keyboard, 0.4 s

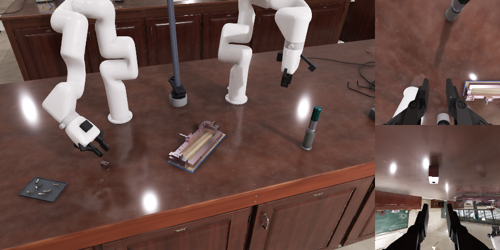R -354 748 893, 70 64 -31, 41 -1 91, 32. L 431 569 1142, 0 100 0, -55 0 -84, 30. Camera 839, 0 58 82, 100 0 0

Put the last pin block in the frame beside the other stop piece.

R> a5 f23 s3 e1
